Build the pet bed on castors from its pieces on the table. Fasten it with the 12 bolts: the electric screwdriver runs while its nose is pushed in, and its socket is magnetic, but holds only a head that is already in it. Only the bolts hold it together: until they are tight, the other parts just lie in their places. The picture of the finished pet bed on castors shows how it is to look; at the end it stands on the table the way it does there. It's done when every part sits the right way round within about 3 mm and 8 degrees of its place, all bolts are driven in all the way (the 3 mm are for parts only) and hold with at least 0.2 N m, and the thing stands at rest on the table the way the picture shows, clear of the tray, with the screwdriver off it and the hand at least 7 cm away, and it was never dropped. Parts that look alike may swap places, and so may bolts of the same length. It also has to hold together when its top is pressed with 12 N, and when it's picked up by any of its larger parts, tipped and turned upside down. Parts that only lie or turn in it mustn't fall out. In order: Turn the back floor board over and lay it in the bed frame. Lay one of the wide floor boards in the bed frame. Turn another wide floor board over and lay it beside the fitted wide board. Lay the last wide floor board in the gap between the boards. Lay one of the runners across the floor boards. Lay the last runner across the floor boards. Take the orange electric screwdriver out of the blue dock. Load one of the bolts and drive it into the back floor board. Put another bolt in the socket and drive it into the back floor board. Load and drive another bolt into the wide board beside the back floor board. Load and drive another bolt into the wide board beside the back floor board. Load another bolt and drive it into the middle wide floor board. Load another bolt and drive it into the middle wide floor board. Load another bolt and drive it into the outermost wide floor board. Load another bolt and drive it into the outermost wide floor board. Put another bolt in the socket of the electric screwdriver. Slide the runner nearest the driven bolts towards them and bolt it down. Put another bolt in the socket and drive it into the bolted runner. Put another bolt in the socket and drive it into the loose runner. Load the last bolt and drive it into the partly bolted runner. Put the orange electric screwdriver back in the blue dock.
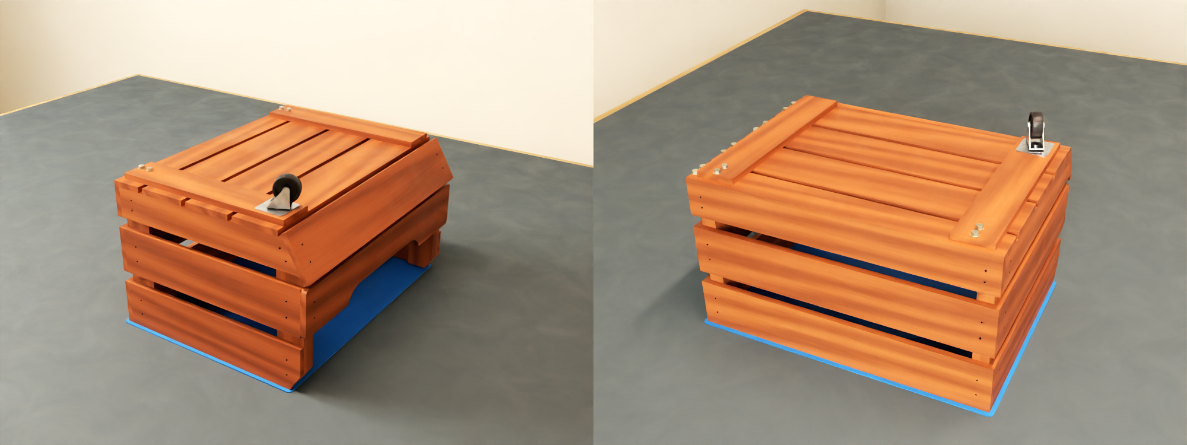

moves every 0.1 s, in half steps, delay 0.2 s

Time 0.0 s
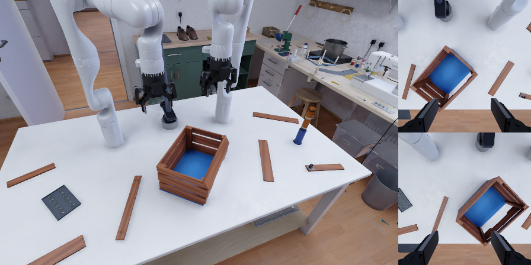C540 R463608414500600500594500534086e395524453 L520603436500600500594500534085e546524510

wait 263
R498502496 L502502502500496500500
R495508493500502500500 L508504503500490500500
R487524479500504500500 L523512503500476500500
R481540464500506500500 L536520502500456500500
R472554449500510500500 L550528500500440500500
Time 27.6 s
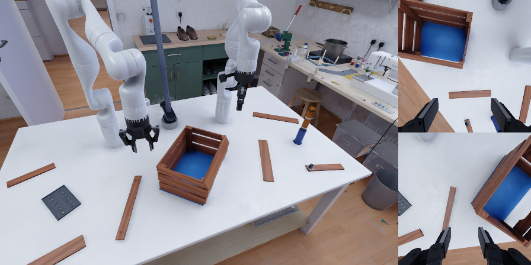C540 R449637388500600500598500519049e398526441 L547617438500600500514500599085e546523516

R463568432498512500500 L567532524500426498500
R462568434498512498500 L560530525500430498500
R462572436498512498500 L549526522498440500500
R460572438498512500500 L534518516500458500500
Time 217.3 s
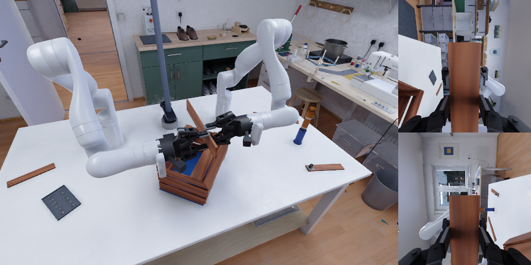C540 R507613378594500533500600500049e402553394 L508613387405501468499400500048e571550458

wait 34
L500500500500500500517
hold
hold
hold
hold
hold
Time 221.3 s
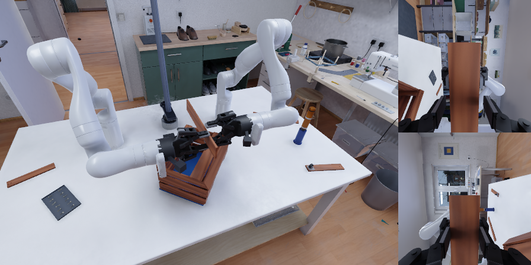C540 R507614378594500533500600500049e402553394 L508613387405501468499400500065e571550458

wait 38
L502498502
R498500500 L506498503
R494500501 L521498509
R492502497 L542500517
R488508499501500510500 L565502524503498494500
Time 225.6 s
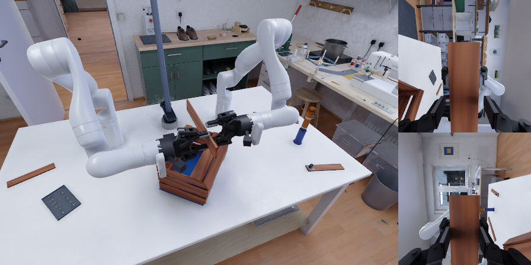C540 R507614378594500533500600500049e402553394 L509613387405501468499400500065e571549458

R484518504503500522500 L579510535508500481500
R485524510502502536500e517456554 L582512540512502466500
R488534516504504548500e540446578 L575518539516502454500
R488536520503504554500e553446590 L569518538518502447500
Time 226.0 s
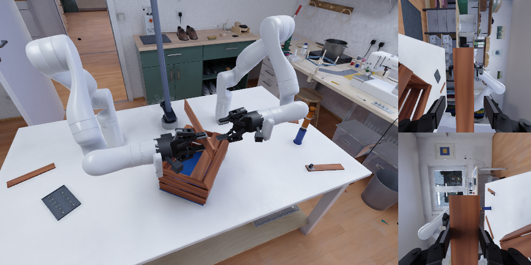C540 R504616379594510532489599502049e403548399 L524614394406511467490401496065e574545466

R488538518503506554500e553454588 L567520538520500447500
R490536515502508550500e551464582 L563518537520500447500
R492534515502510548500e548472579 L559516535518502447500e443468541
R490532515500510548500e546478575 L557518535518502447500
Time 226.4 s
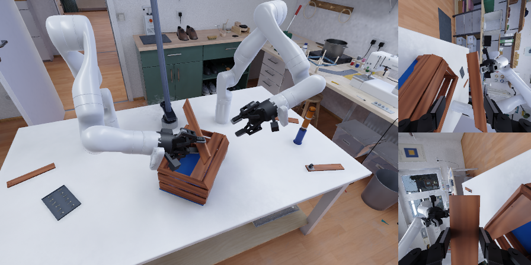C540 R501624382586542530454589506049e414539417 L539618402417547471456412484065e566535478

R490532515500512548500e545484573 L559518533518500449500
R490532517498512547500e547490571 L560518531518500449500e448484523
R492532517498514547500e551496568 L562516531518500449500e441488511
R492534517496516547500e555502566 L560514531518502449500e438492506
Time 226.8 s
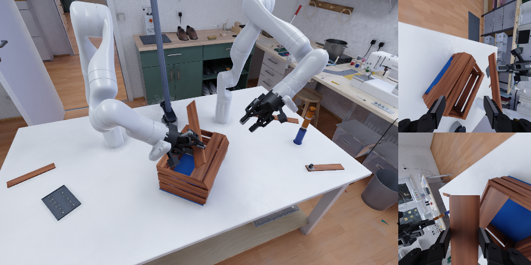C540 R499631386569568524428568512049e423535432 L552622409439577479428436474065e555530485

R492534517495514545500e560510563 L564512528518502449500e440496503
R490536517495516545500e570518564 L562512529518502451500e442498501
R488538518494518547500e583530568 L558510531516500454500
R489540522492520549500e594542573 L552512532515500456500
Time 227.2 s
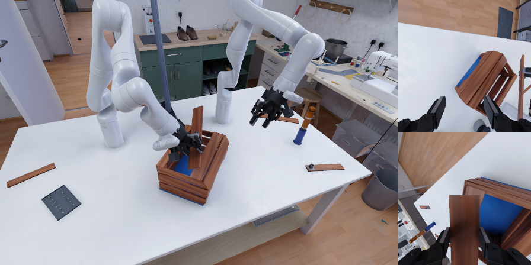C540 R496638389546588516412543520049e436537445 L565625416470595490411468468065e543529486

R488542520490520552500e593552571 L539508525512500464500
R486546520488520550500 L524504515509502477500
R490546513489516540500 L511500505504502487500
R493542509493510523500
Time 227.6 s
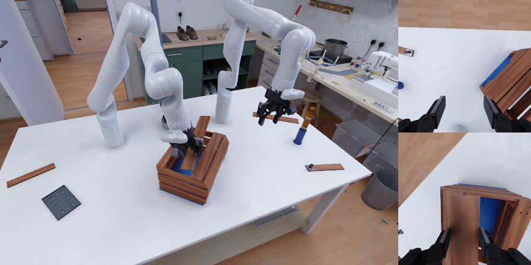C540 R493646393514599505406512533049e453546459 L575627422496600499406496466065e538528489

R497530504497504510500
R498518502
hold
R500504500
